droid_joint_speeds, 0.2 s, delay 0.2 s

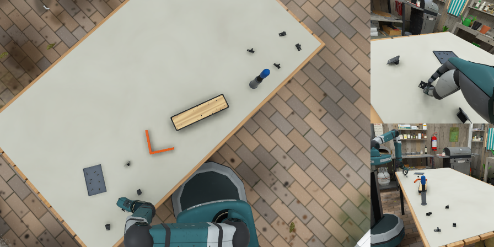R joints -74 61 120 -43 33, 164 474 19, -27 24 -93, 66 75 0, 6, tips 15 31 124, 16 59 126, 6 45 63. Torso joints 710. Base. Camera 385 121 1386, 11 -3 -99, -18 -98 1

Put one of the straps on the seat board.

[-0.16, -0.33, 0.32, 0.00, 0.00, 1.00, 0.000, 0.000, 0.000, 0.000, 0.000, 0.000, 0.000, 0.000, 0.000, 0.000, 0.000, 0.000, 0.00]
